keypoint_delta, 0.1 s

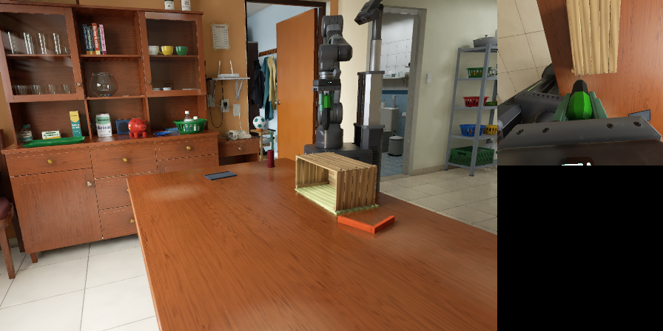R 333 97 1431, 0 100 0, -94 0 -34, 33. Base. Camera 1210, -1 23 97, 100 3 0

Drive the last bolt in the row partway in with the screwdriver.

R502503501469500489531500511 B500500500
